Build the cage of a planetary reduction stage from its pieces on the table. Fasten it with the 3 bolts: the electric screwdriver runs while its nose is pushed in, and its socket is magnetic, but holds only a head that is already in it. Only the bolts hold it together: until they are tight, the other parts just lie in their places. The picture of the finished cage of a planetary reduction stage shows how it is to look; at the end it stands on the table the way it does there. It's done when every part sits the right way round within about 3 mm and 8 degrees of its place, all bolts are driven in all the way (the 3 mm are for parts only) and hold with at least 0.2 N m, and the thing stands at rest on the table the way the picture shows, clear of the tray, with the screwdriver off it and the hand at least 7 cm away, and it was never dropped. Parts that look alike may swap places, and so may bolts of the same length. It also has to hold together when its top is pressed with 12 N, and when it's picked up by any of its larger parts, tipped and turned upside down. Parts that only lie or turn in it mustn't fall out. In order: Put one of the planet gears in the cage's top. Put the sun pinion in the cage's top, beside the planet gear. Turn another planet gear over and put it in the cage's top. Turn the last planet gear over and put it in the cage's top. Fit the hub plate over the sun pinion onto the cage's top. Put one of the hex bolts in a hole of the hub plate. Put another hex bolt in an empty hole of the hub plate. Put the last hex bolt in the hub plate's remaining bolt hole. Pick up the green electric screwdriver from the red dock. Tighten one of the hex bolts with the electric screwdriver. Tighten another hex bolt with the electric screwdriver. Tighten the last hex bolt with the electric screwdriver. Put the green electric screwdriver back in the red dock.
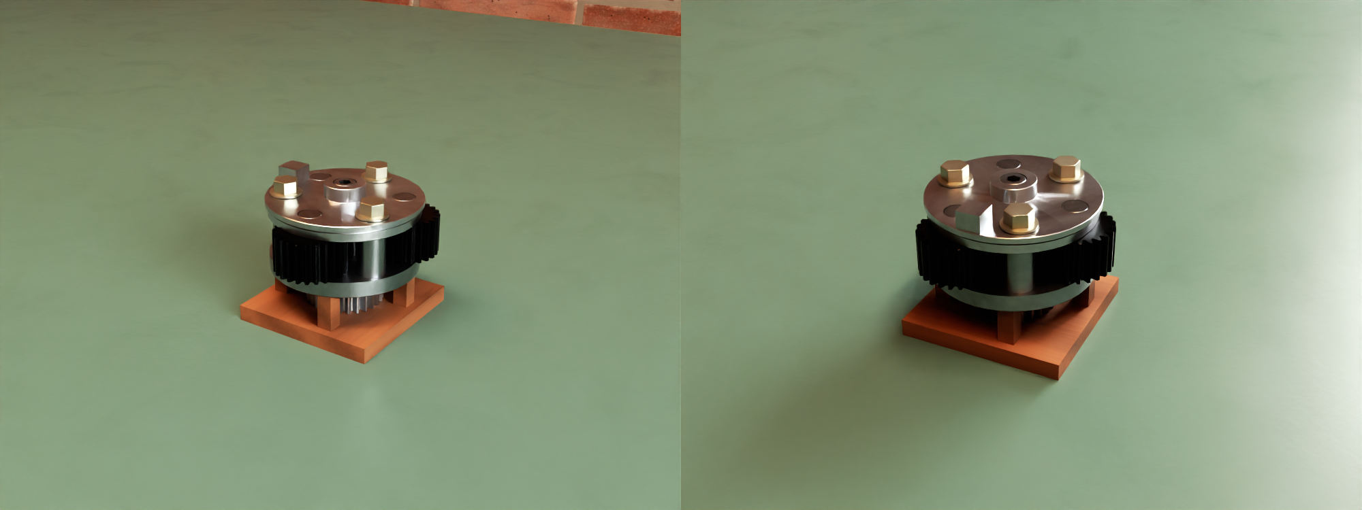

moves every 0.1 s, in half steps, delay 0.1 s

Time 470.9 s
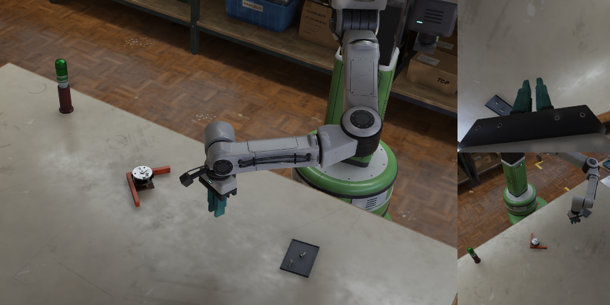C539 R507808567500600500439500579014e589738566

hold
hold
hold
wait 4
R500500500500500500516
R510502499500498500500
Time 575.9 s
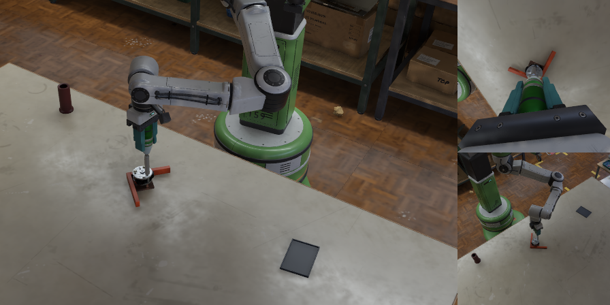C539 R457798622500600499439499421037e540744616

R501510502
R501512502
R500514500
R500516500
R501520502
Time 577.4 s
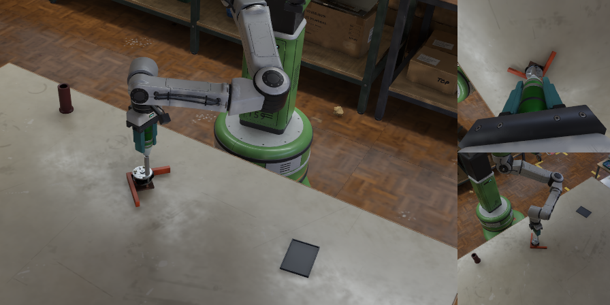C539 R457800622501600498440499420037e539745616

hold
hold
hold
hold
hold
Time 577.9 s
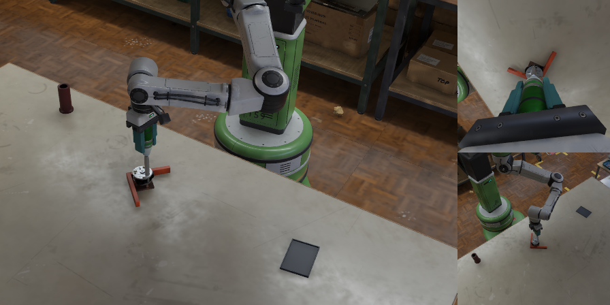C539 R457800623501600498440499420037e539745616

hold
hold
hold
hold
hold
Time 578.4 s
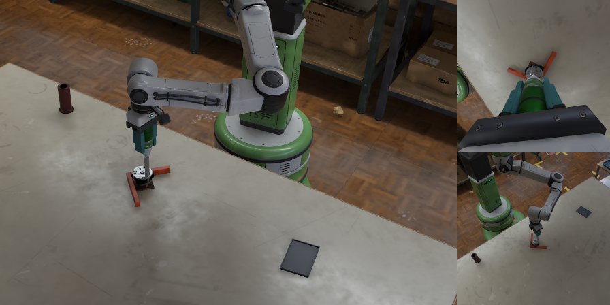C539 R457801623501600498440499420037e539745616

hold
hold
hold
hold
hold
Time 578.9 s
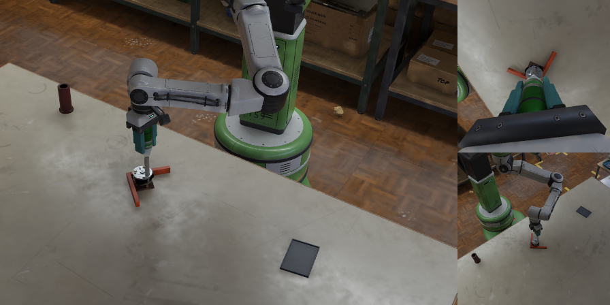C539 R457801622501600498440499420037e539745616

hold
hold
hold
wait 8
R499528504
R503520501
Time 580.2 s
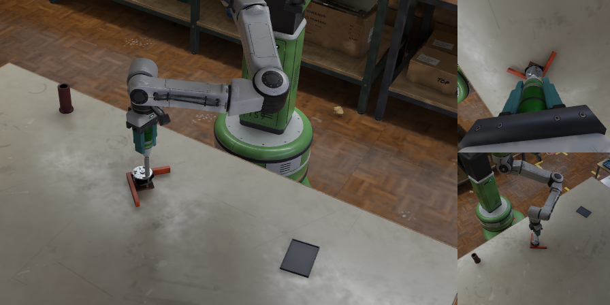C539 R457801622500600498440499420037e539745616

R502486499
R501440502
R499424504
R501446502
R500480500e498482494
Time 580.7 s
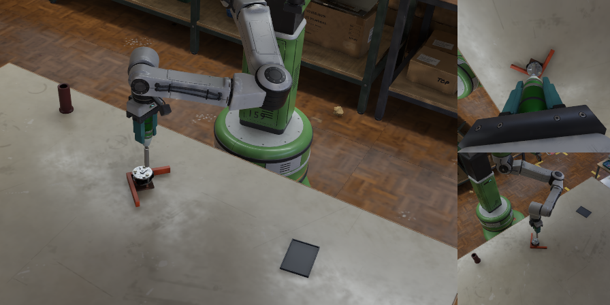C539 R457790623499600501440500420037e539741615

hold
R500498500
hold
hold
hold
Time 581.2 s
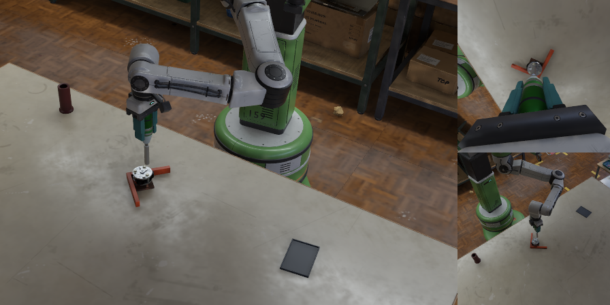C539 R457789622499600501440500420037e540739614

hold
hold
hold
hold
hold
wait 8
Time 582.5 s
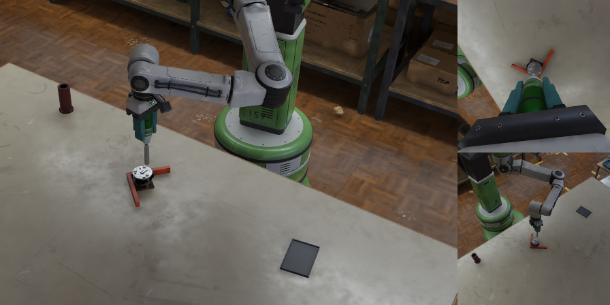C539 R457789622499600501440500420037e540739614

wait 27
R494500502
R487504504
R475510506
R466516505
R466520505
R472520505
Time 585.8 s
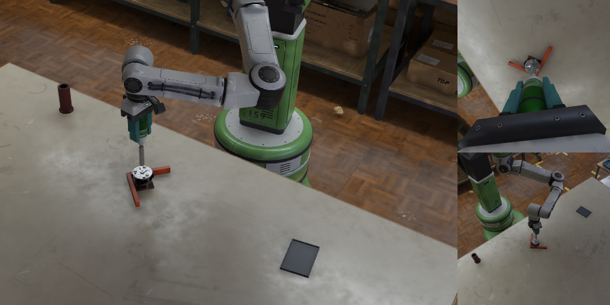C539 R452793623500600501440500420037e533742614

R484516503
R494510502
R498504501
hold
hold
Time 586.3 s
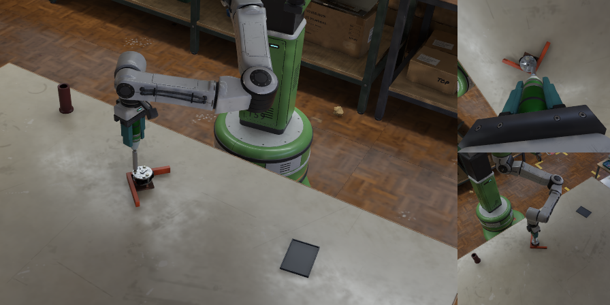C539 R449796624499600501440500420037e531743614

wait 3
R500500500
R500502500
R501504502
R501504502
R500504500
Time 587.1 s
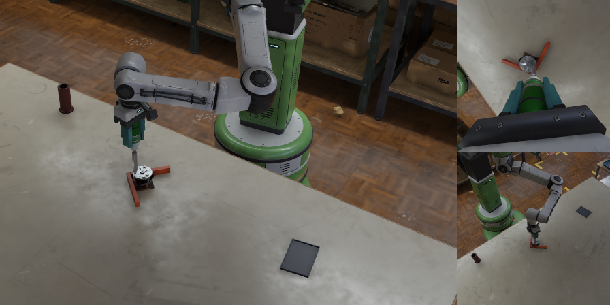C539 R449797624499600500440500420037e531744614

R500498500
hold
hold
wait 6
R498502501
R498506501499500498500
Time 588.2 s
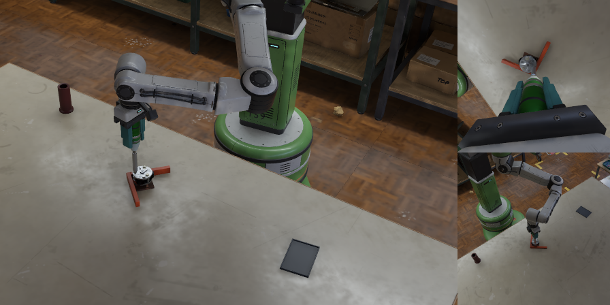C539 R449797624500600501440500420037e531744614

R500508500
hold
hold
R501506502
hold
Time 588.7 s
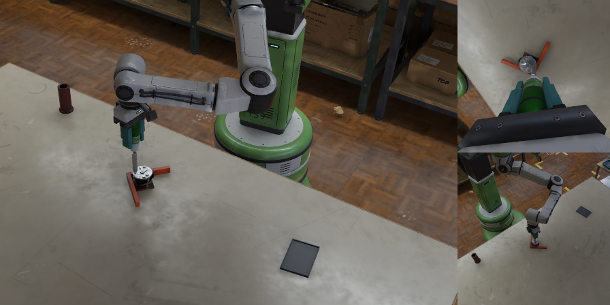C539 R448798624500600500440500420037e530744614

hold
R501508502
R500510500
R501512502
R501510502
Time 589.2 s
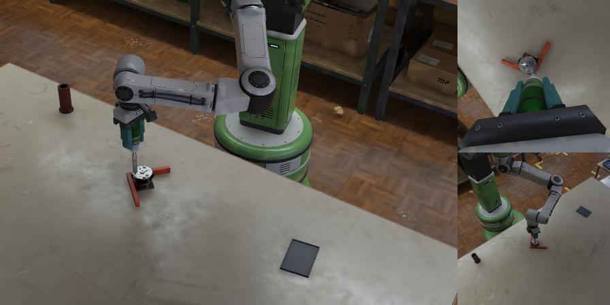C539 R448799624500600500440500420037e530745614

R503508501
hold
hold
R500506500
hold
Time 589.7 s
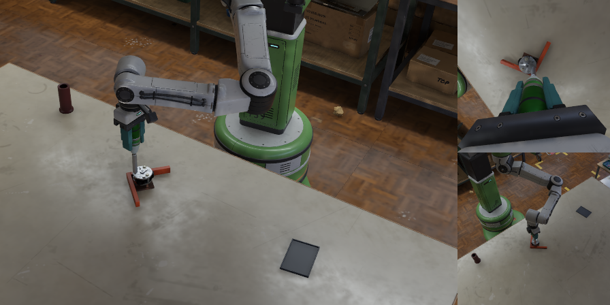C539 R448800624500600500440500420037e530745614

hold
hold
hold
hold
hold
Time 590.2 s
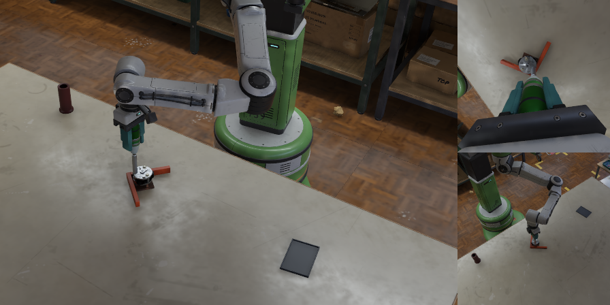C539 R448800624500600500440500420037e530745614

hold
R501508502
R501514502
R501520502
R502522499
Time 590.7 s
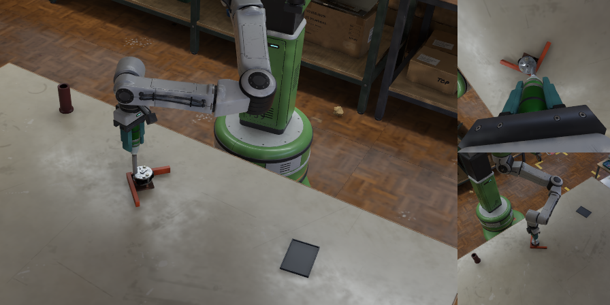C539 R448800624500600500440500420037e530745615

R500526500
R498528501
R496530501
R496532501
R494532500
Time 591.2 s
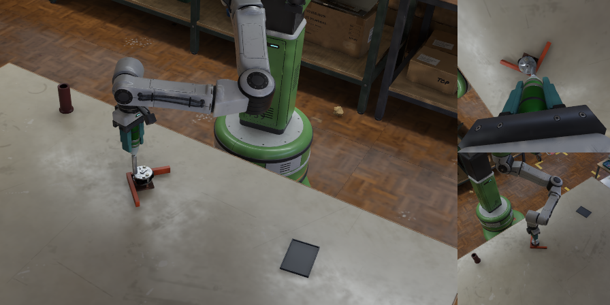C539 R448801624501600500440501420037e529745615

R494534500
hold
hold
hold
hold
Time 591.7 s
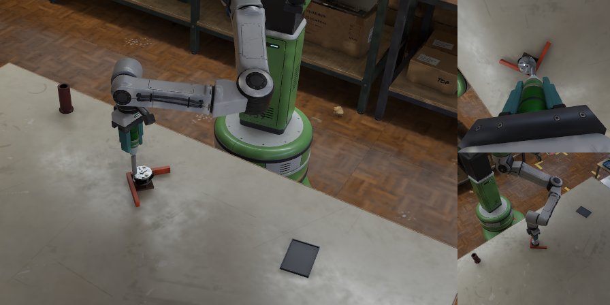C539 R447801624502600500440501420037e528746615

hold
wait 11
R499530503
R505522503
R509500501
R506456500
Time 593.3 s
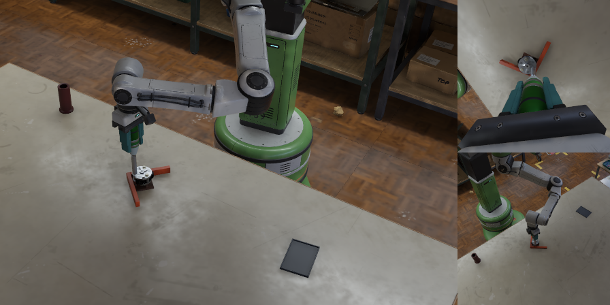C539 R448801624500600500440500420037e530746615

R504424501
R500436500e498462488
R500470500
R500490500
hold
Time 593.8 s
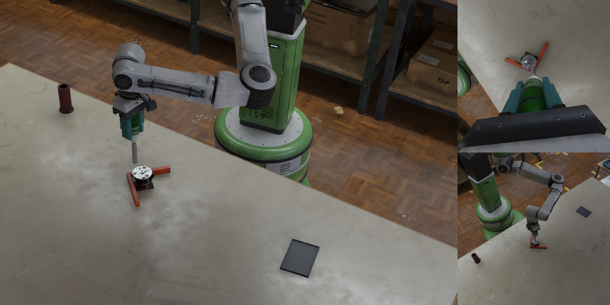C539 R448789624500600500440501420037e530740613

hold
hold
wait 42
R494494508500496500500
R488492516500488500500
R474490529500476500500
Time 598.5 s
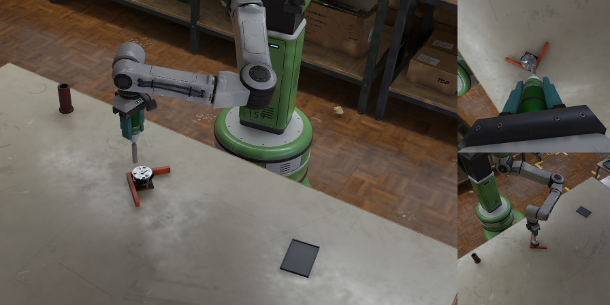C539 R448789625500600500441501419037e528740613

R461488542500464500500e453492496
R452486553500454500500e441474492
R449482556500450500500
R446482561500448500500
R445482564500446500500e425500507
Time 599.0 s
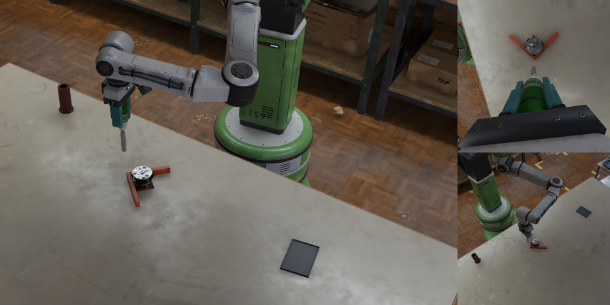C539 R435786638500600501479501402037e513738612

R445486566500446500500e424480505
R445486564500446500500e425472507
R447488563501446502500
R447490563501444502500
R447490563500444500500e424502524
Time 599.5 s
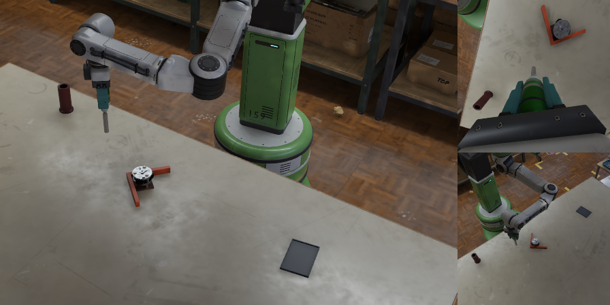C539 R422783653500600501523501403037e493735615

R445488564500446500500
R447488563500446500500
R447490563500446500500
R447492565500446500500e429498540
R445494566498446501500
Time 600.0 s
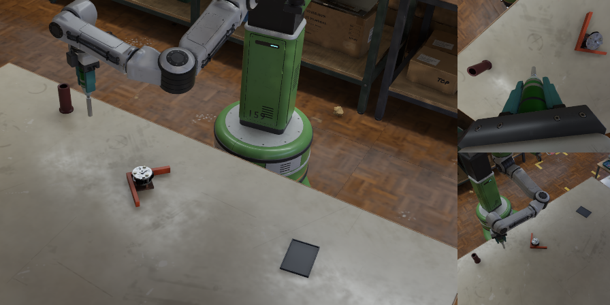C539 R408781670500600501567500426037e473735624

R445496564499444503500
R445500564501444502500
R445500564501446502500e439500551
R445500566500446500500
R445500566500446500500
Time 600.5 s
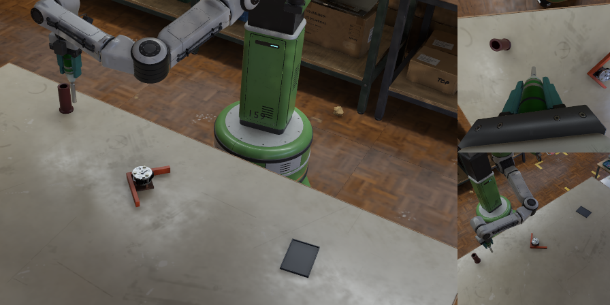C539 R393781687500600500594500467037e456736638

R445502566500446500500
R447502563499446503500e451494562
R446502561499446503500
R449504556501450502500
R452508553500454500500
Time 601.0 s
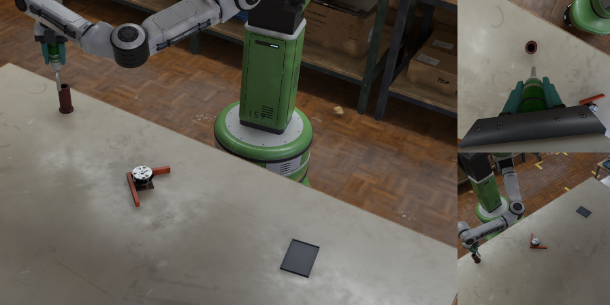C539 R379782703500600500599500515037e443735655

R463504541500464500500
R476500529501476502500
R487498512501488502500
hold
hold
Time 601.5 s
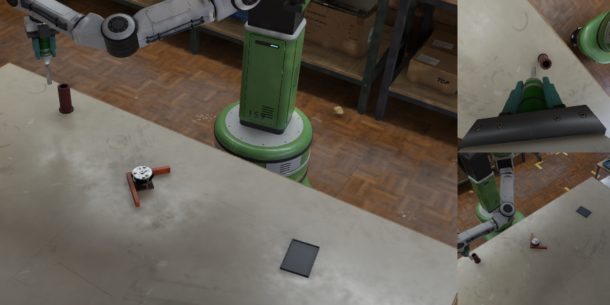C539 R372784711500600500592500538037e438735663

R501496502500500500500
hold
hold
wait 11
R502498499
R507498502
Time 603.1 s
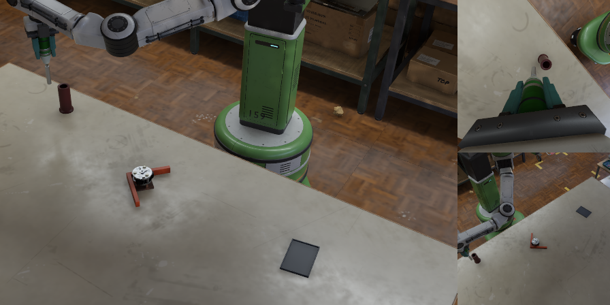C539 R372784711500600500592500538037e438735663

R514500504
R526500509e506504486
R535502512
R538508513500498500500
R535518512
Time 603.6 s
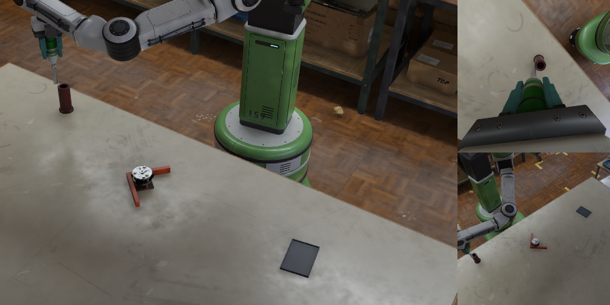C539 R379785714500600500592500539037e440737659

R523532507
R513542506
R506552504e507524502
R502558499
R499558498
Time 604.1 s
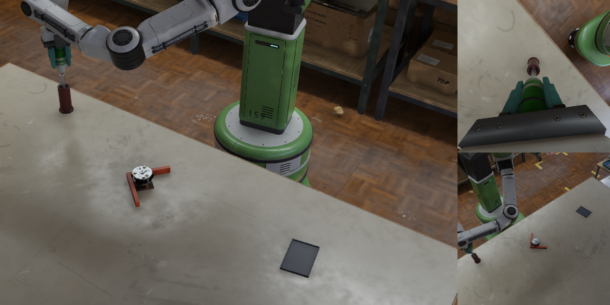C539 R382799715500600500592500539037e443744659

R498552501
R501540502
R500526500
R501512502
hold
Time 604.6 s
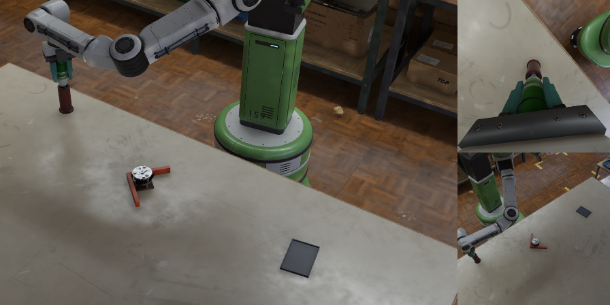C539 R382807715500600500592500539037e444749660

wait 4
R502500499
R502502499
R502506499
R500506500
R500506500498500501500
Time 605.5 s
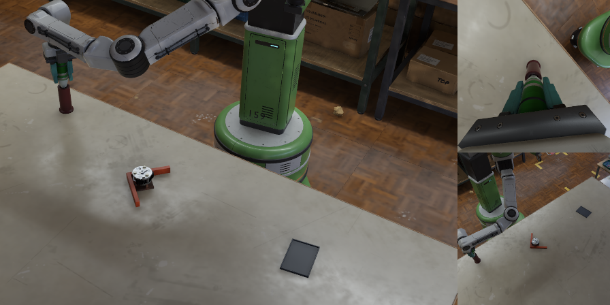C539 R382808715500600500592500539037e444750660

R500506500
R503506501e500496500
R502506499
R502504499
R502508499
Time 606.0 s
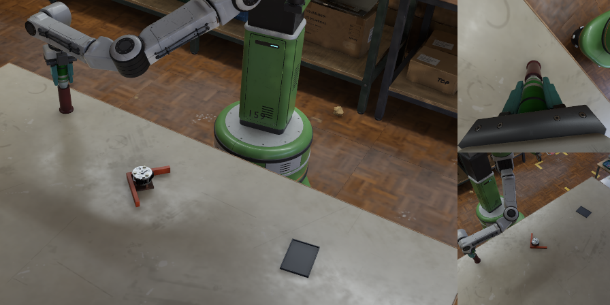C539 R382810715499600499592501539037e444750660

R502496499
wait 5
R502498499500500500521
hold
hold
hold
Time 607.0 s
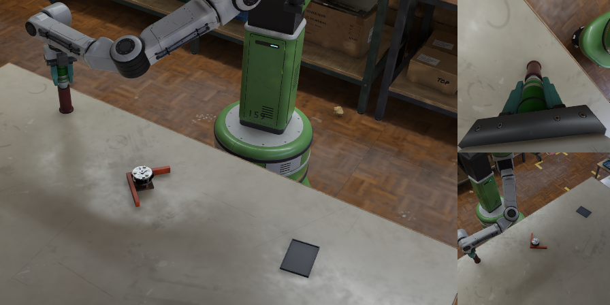C539 R382810715499600500592501539041e445750660

R500500500
hold
hold
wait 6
R500496500
R503488501
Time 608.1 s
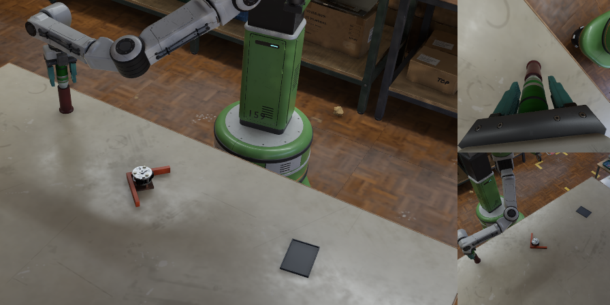C539 R382810715499600499592501539058e445750660

R501478502
R500466500
R499456498
R499450498
R499448498
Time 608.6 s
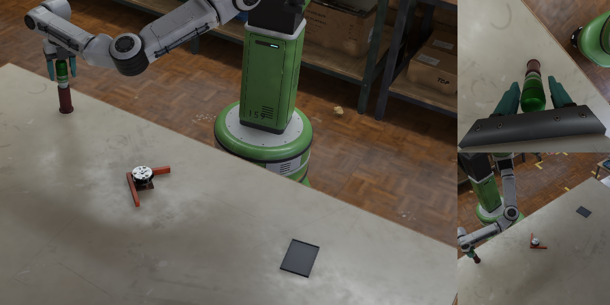C539 R382802715499600499592501539058e444746659

R500448500e490468495
R498446501
R498446501
R500448500
R502450499
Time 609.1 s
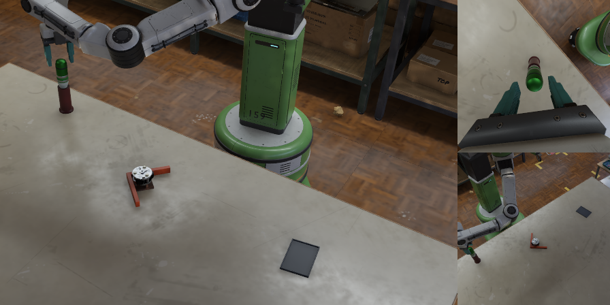C539 R382787715499600500592501539058e442739658

R500456500
R501468502
R501482502
hold
R500498500
